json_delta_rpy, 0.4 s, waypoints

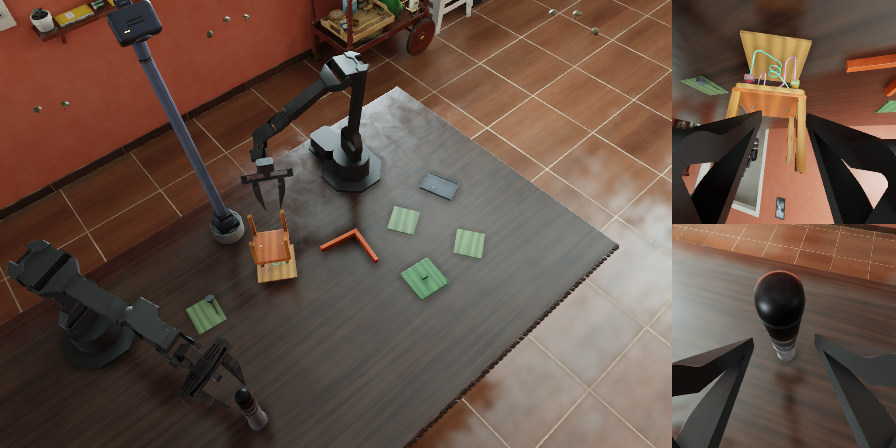R 520 -270 193, 59 23 -77, 35 -94 0, 56. L 123 113 161, 65 -35 -68, 46 89 -2, 40. Camera 941 -272 1317, -46 34 -82, 63 77 -3

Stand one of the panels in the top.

{"right": {"position": {"x": 0.2, "y": -0.1, "z": -0.1}, "rotation": {"roll": 0.1, "pitch": -0.2, "yaw": -0.1}}, "left": {"position": {"x": 51.1, "y": 57.5, "z": -5.2}, "rotation": {"roll": -3.9, "pitch": 5.2, "yaw": 12.8}}}
